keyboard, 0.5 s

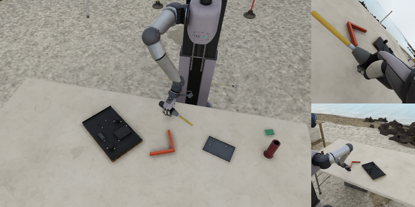R 70 1092 859, 8 99 -7, -68 0 -73, 0, tips 13 37 101, 18 42 104, 4 38 101, -9 36 96. Base. Camera 1125, -1 76 65, 100 1 0

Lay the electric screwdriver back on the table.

> f12 s2
